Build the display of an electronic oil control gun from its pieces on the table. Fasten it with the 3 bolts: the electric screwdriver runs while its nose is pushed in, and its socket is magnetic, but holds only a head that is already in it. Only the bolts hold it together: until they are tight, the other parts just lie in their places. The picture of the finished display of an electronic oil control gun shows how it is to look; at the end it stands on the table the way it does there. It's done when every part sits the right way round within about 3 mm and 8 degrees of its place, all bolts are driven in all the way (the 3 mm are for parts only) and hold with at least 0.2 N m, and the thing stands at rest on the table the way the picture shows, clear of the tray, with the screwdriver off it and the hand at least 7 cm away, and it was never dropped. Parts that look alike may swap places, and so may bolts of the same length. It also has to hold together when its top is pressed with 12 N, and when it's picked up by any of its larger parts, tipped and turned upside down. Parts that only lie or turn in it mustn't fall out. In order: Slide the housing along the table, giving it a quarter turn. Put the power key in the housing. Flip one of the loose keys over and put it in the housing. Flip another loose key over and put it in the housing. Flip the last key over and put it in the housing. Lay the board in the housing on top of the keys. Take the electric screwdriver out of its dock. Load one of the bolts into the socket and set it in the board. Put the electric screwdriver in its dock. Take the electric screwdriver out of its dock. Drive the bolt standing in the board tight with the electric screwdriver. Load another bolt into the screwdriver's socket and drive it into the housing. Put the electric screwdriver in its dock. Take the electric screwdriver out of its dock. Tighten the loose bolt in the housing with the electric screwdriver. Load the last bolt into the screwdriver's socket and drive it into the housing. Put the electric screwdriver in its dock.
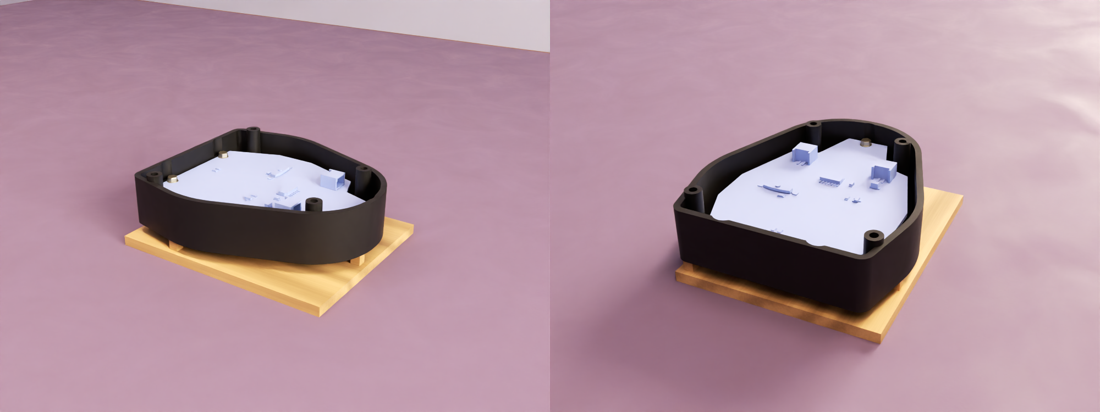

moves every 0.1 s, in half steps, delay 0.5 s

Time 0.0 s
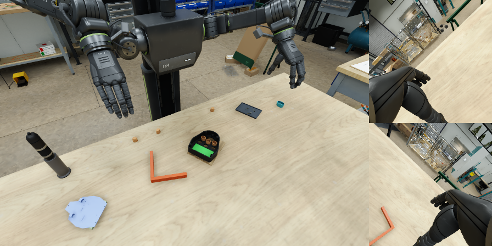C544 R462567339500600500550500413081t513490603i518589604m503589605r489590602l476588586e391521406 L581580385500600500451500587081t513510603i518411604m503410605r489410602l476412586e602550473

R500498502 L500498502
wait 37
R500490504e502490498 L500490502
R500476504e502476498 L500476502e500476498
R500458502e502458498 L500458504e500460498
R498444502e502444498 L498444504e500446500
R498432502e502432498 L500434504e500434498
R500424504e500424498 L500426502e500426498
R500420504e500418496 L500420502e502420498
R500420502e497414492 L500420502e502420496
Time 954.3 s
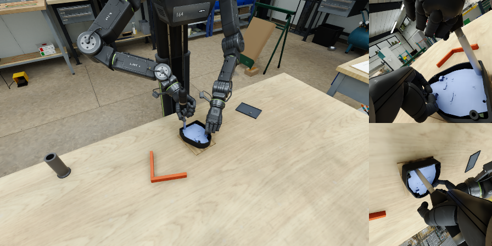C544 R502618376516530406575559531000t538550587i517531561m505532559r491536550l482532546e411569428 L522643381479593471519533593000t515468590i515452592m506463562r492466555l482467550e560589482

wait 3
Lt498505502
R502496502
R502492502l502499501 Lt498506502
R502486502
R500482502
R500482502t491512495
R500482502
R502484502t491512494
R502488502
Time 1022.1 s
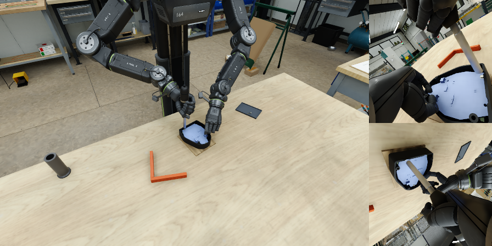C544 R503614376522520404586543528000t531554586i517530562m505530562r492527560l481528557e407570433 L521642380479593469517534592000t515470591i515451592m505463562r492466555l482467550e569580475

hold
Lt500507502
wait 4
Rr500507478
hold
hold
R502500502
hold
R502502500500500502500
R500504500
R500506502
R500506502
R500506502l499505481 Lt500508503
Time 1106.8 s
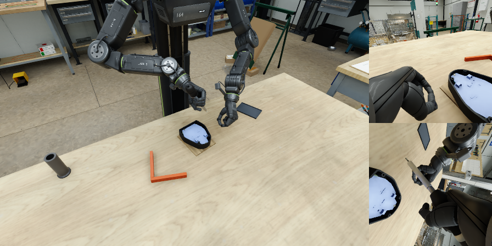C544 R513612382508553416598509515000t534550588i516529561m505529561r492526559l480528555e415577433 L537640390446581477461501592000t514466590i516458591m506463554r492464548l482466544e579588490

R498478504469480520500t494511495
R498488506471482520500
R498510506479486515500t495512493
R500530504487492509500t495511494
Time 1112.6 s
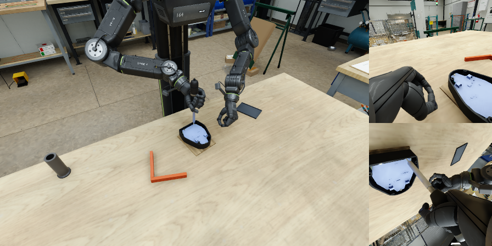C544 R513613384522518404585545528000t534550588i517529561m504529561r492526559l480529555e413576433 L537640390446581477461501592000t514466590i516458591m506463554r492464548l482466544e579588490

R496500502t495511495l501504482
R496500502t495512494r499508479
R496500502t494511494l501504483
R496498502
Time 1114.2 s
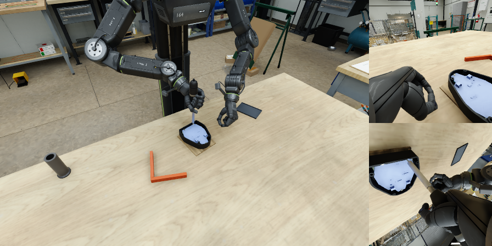C544 R512613384522518404585545528000t534550588i516529561m505529561r492526559l480529555e413576433 L537640390446581477461501592000t514466590i516458591m506463554r492464548l482466544e579588490

Rt495512494e501508508
Rt495511494
Rt495511495
Rt495512494
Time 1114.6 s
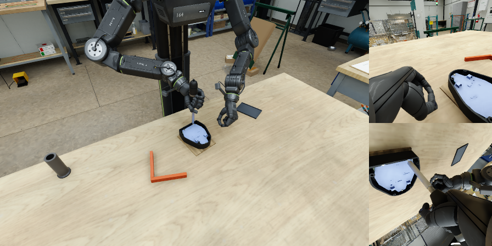C544 R512613384522517404585545528000t534550587i516529561m505529561r492526559l480529555e413576433 L537640390446581477461501592000t514466590i516458591m506463554r492464548l482466544e579588490

Rt494511494l501504483
Rt494511494l501504482
Rt494512493
Rt495511494i501507482l502504483
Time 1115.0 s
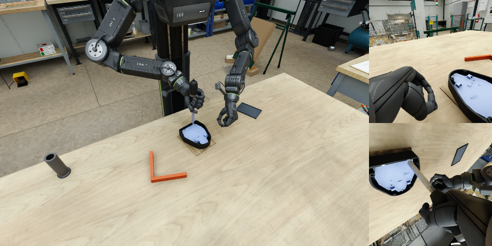C544 R512613384522518404585545528000t534550587i516529561m505529561r492526559l481529555e413577435 L537640390446581477461501592000t514466590i516458591m506463554r492464548l482466544e579588490

Rt495511495l501504482
Rt495512494
Rt495511495l501504483
Rl501504482
Rt495512493
Rt494512494i500507482l501504483
Rt494511494l501504482
Rt495512493
Rt495511494l502504483
Rl501504482
Rt495512494
Rt495511494l501504483
Rl501504482
Rt495512493
Rt494511495l502504483
Rl501504482
Rt495512494
Rt495511494l501504483
Rl501504482
Rt494512493i499507482
Rt494511494l502504483
Rl501504482
Rt495512494
Rt495511495l501504483
Rt495512494m500506480l501504482
Rt495511494i500507482
Rl502504483
Rt495512493
Rt494511495
hold
Rl501504482
Rt495512493
Rt495512494m501506480l501504483
Rt495511494l501504482
Rt495512493i501507482
Rt495511494l502504483
Rt495512493l501504482
Rt494511494
Rt495512494l501504483
Rt495511495l501504482
hold
Rt494512493l501504483
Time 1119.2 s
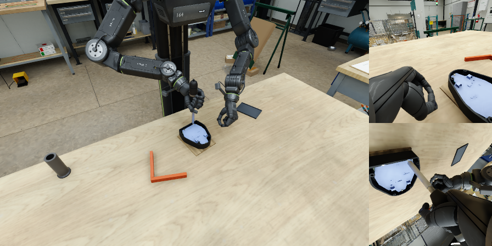C544 R512613384522517404585545528000t534550587i517529561m505529561r492526559l480529555e413577435 L537640390446581477461501592000t514466590i516458591m506463554r492464548l482466544e579588490

Rt494511494i500507483l501504482
hold
Rt495512494l502504483
Rt495511495l501504482
hold
Rl501504483
Rt495513493l501504482
Rt494512494
Rl502504483
Rt494513493l501504482
Rt495512493
Ri499507482l501504483
Rt495513493l501504482
Rt494511494
Rl502504483
Rt495513493l501504482
Rt495511494
Rl501504483
Ri500507482l501504482
hold
Rt495512494l502504483
Rt494511495
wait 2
Rt495512493l501504482
Rt495511494
Ri501507482l501504483
Rl501504482
Rt495512494
Rt495511495l501504483 L500498502498502498500
R502498500502500500500l501504482 L494496498495508490500t500498499i500501499m500500502r500500501l500500501
L486492495489516481500t500501500i499497501m500500504r500501503l500501503
R502500500504500500500t494513493l501504483 L483490491486522475500t500504500i499494501m500500507r500501506l500501505
R502500500504500502500t494512494l501504482 L481490491486524473500r500501506l500501505
R502500500i500507483 L481490491484526473500m500500504
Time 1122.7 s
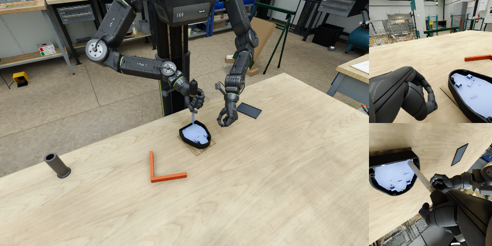C544 R512613384522518404585545528000t534550588i517529561m505529561r492526559l480529555e413577435 L537640390446581477461501592000t514466590i516458591m506463554r492464548l482466544e579588490

R502500498t495513493l502504483 L479490491484526473500
R502500500502500500500t495512493l501504482 L481490491484526471500
R502500500 L479490491484526471500
R502502502502500500500t494513492l501504483 L479492491484526471500
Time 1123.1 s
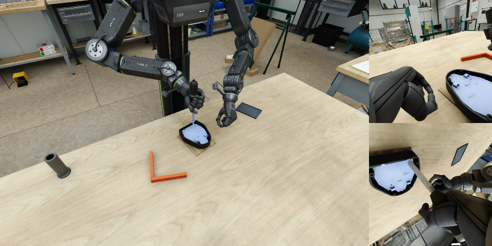C544 R512614383522519404585545528000t534550588i517529561m505529561r492526559l480529555e413577434 L535640389454585476471511595000t514468590i516454592m506463560r492466552l482467548e578586488

R502502502t494512494m500506480l501504482 L477494488484526473500
R502502504t494511494 L469498484486524475500
R500502504t495512493l501504483 L461504481487520477500
Rt495511494l501504482 L459510479491512485500
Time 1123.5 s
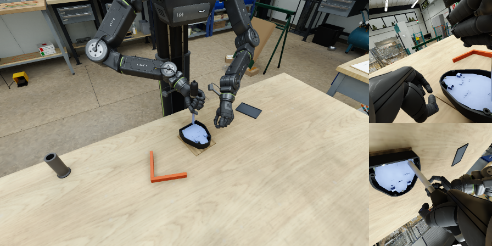C544 R512614383522520405584546529000t534550588i517529561m505529561r492526559l480529555e414577433 L532638386465590474490524597000t514470590i515452592m506463562r492466555l482467550e578585485

Rt495512494 L467516482
Rt495511495l502504483 L481518491
R502498502l501504482 L492516497500500500500
Rt495512493i499507483 L498510502
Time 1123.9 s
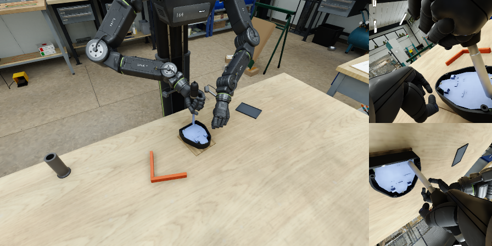C544 R512615383522520405584546529000t534550587i517529561m504529561r492526559l480529555e414577433 L527638383476593470510533594000t514470590i515452592m506463562r492466555l482467550e574583480

Rt494511494l501504483
Rm501506480l501504482
hold
Rl502504483
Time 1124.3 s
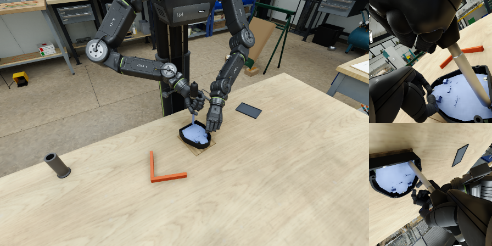C544 R512615383522520405584546529000t534550588i517529561m504529561r492526559l480529555e414577434 L522641380479593469515535593000t514470590i515452592m506463562r492466555l482467550e568583478

Lt500500501
Ri500507482 L500500502
L500504502
Rl501504482 L500508502
